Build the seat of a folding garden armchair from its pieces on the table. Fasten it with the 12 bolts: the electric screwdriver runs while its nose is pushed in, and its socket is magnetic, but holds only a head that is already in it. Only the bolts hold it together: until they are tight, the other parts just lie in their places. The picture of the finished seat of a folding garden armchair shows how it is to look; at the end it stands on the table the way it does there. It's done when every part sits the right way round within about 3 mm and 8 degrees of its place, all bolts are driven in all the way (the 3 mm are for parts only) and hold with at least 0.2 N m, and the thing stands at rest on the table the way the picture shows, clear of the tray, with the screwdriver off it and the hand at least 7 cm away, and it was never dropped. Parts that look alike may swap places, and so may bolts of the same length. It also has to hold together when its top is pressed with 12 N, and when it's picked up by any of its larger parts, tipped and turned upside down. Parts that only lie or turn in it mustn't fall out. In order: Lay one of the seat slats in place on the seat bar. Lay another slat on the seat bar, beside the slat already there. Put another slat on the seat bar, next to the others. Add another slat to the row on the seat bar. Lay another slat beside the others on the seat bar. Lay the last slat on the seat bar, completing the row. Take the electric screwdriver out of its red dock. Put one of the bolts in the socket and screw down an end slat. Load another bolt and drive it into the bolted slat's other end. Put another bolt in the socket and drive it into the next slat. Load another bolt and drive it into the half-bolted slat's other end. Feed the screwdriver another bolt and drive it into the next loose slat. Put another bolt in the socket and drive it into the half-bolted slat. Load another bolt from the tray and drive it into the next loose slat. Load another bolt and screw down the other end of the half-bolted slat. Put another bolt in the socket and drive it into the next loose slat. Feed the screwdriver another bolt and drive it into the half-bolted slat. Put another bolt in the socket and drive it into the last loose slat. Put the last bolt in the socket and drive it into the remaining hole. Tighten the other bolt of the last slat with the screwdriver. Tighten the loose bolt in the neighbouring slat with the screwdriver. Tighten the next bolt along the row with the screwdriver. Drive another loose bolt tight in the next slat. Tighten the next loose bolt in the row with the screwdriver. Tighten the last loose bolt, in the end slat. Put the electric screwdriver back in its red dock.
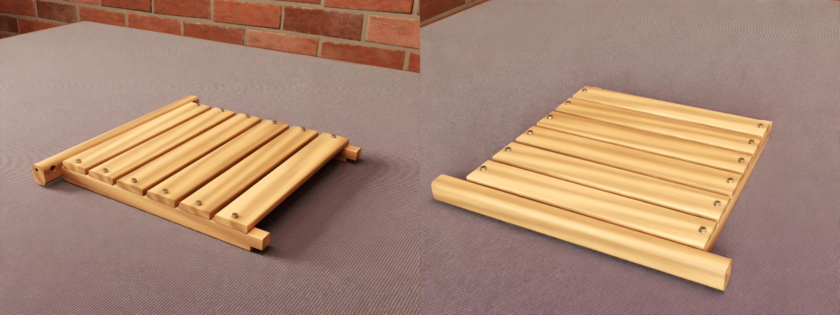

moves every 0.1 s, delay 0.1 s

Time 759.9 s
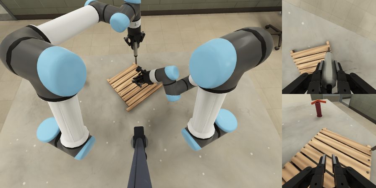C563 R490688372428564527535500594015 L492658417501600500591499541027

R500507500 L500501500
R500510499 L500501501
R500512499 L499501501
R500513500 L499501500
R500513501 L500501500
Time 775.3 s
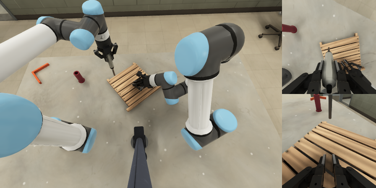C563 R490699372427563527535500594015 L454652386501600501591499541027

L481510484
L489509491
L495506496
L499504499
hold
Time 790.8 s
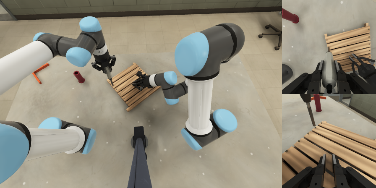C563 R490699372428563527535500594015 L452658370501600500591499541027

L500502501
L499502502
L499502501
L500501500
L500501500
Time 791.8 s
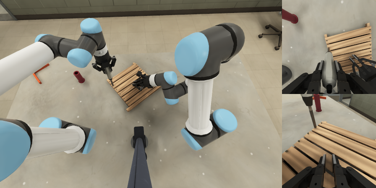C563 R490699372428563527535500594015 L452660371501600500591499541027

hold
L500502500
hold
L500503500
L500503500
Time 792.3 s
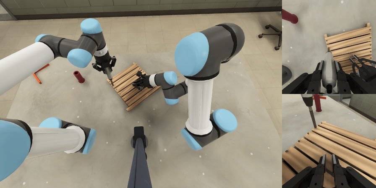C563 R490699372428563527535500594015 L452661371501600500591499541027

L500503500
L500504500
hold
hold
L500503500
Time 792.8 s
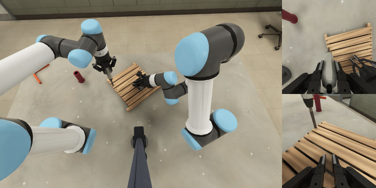C563 R490699372428563527535500594015 L452661371501600500591499541027

hold
hold
hold
hold
hold
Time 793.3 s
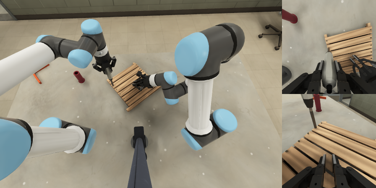C563 R490699372428563527535500594015 L452662371501600500591499541027

hold
hold
L500503500
hold
hold
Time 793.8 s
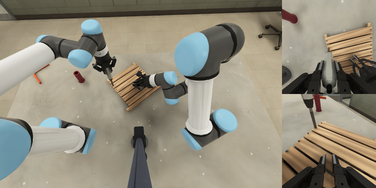C563 R490699372428563527535500594015 L452662371501600500591499541027

hold
hold
L500503500
hold
hold
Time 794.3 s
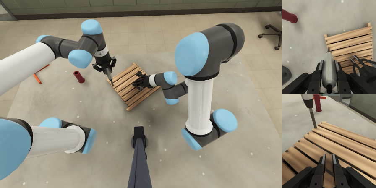C563 R490699372428563527535500594015 L452662371501600500591499541027

L500503500
hold
L500503500
hold
L500503500
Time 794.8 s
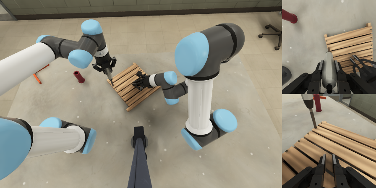C563 R490699372428563527535500594015 L452662371501600500591499541027

hold
L500503500
hold
hold
hold
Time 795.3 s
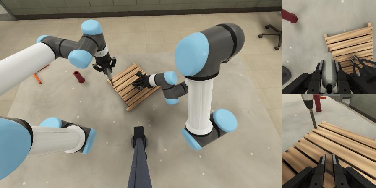C563 R490699372428563527535500594015 L452662371501600500591499541027

hold
L500503500
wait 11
L500502500
L500499500
L500496500
L500493499
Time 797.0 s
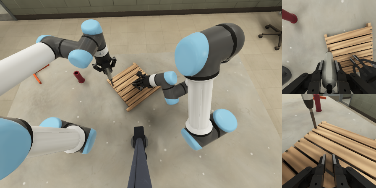C563 R490699372428563527535500594015 L452662371501600500591499541027

L502489498
L504489495
L507493491
L510496488
L512498485
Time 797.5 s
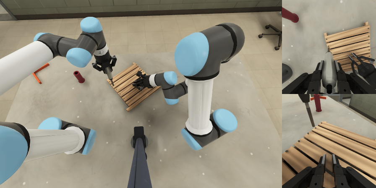C563 R490699372427563527535500594015 L453658369501600500591499541027

L511498485
L509499488
L506500492
L503501496
L501501499
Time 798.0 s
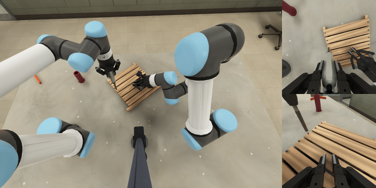C563 R490699372427563527535500594015 L458658362501600500591499541027

hold
L500500500
L500500500
hold
hold
hold
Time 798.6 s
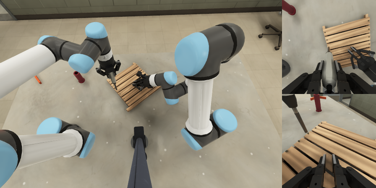C563 R490699372427563527535500594015 L459658362501600500591499541027

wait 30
L500500501
L499501501
L499502501
L500502502
L500501502
L499501501
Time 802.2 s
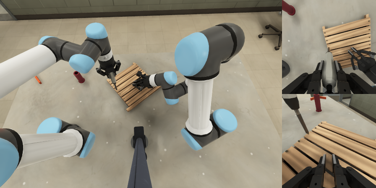C563 R490699372427563527535500594015 L458659362501600500591499541027

L500501500
L500501500
L500501500
L500501500
L500501500
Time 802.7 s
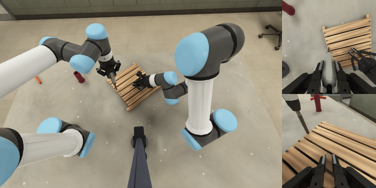C563 R490699372427563527535500594015 L458660363501600500591499541027

L500501500
hold
L500502500
L500503500
hold
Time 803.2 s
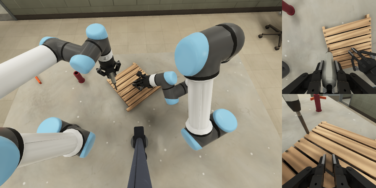C563 R490699372428563527535500594015 L458660363501600500591499541027

L500503500
L500504500
L500504500
L500504500
hold
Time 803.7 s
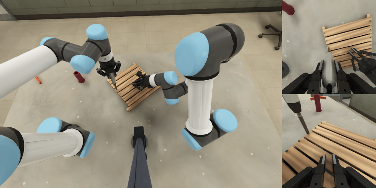C563 R490699372428563527535500594015 L458661363501600500591500541027

L500503500
hold
L500503499
hold
L500504500
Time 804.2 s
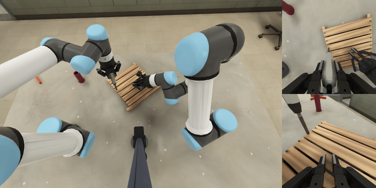C563 R490699372428563527535500594015 L458661363501600500591499541027

hold
hold
hold
L500503499
hold
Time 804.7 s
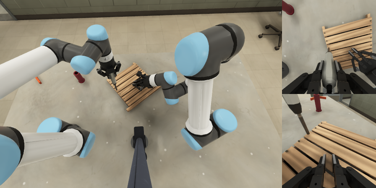C563 R490699372428563527535500594015 L458662363501600500591500541027

hold
L500503500
hold
hold
L500503500
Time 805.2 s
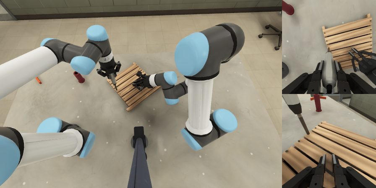C563 R490699372428563527535500594015 L458662363501600500591499541027

hold
hold
L500504500
hold
hold
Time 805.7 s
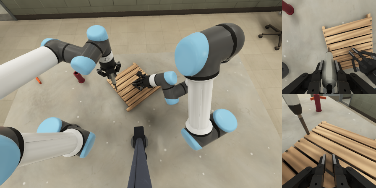C563 R490699372428563527535500594015 L458662363501600500591499541027

hold
hold
hold
hold
hold
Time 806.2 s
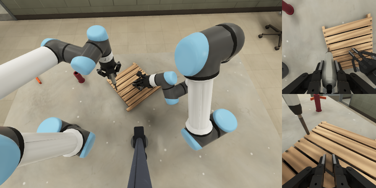C563 R490699372428563527535500594015 L458662363501600500591499541027

hold
L500504500
hold
hold
hold
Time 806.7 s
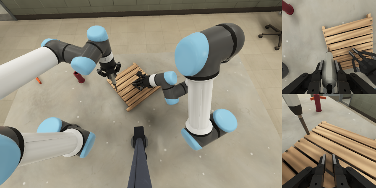C563 R490699372428563527535500594015 L458662363501600500591499541027

hold
hold
hold
hold
hold
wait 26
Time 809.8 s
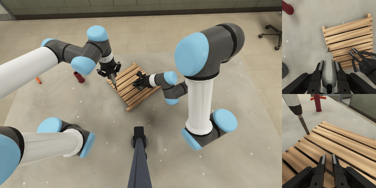C563 R490699372428563527535500594015 L458662363501600500591499541027

hold
hold
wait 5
L500501500
L500498500
L500495500
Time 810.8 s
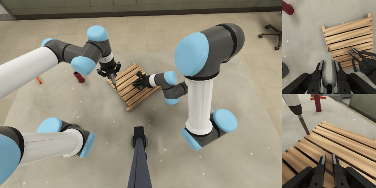C563 R490699372428563527535500594015 L458662363501600500591499541027

L500492499
L502489497
L505490493
L509494490
R500502500 L511496487
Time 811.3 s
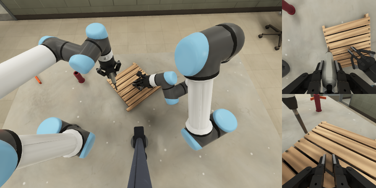C563 R490699372428563527535500594015 L459658361501600500591499541027

R499498501500499499500 L512498485
R498493503500498499500 L512498486
R494490509500493499500 L508499490
R489490515500487499500 L504500494
R486495517500485500500 L502501497
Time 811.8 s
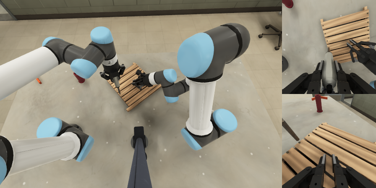C563 R489697374427564524530499595015 L465657354500600500591500541027

R488502516500486501500 L501501499
R492507511499490500500
R496508506500495500500 L500500500
R499507502 L500500500
R500505500
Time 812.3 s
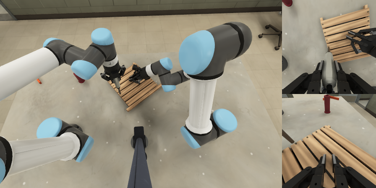C563 R483698381424564508510499600015 L465658353501600500591499541027

R500504500
hold
R500504500
hold
hold
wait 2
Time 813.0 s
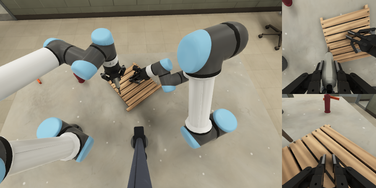C563 R483699381423563508510499600015 L465658353501600500591499541027

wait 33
L499500501
L499501501
L499502501
L499502502
L500502502
L500501501
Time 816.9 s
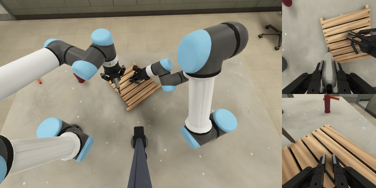C563 R483699381423563508510499600015 L465659354501600500591499541027

L500501500
hold
L500501500
hold
L500501500
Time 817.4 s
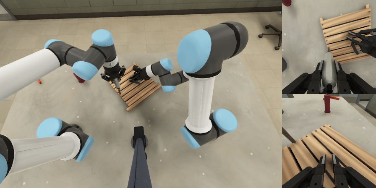C563 R483699381423563508510499600015 L465660354501600500591499541027

hold
L500501500
L500502500
L500503500
hold
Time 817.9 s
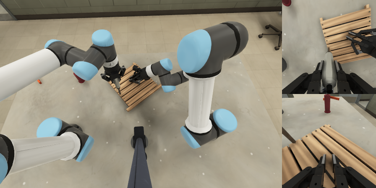C563 R483699381423563508510499600015 L465661354501600500591499541027

L500503500
L500504500
hold
L500504500
hold
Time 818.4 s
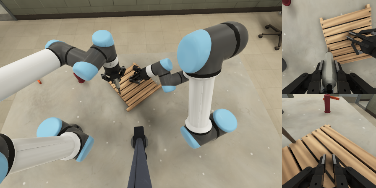C563 R483699381423563508510499600015 L465661354501600500591499541026

L500503500
hold
L500503499
hold
hold
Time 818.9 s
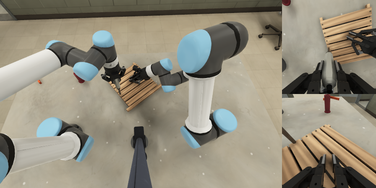C563 R483699381423563508510499600015 L465662354500600500591500541027

hold
L500503500
hold
hold
hold
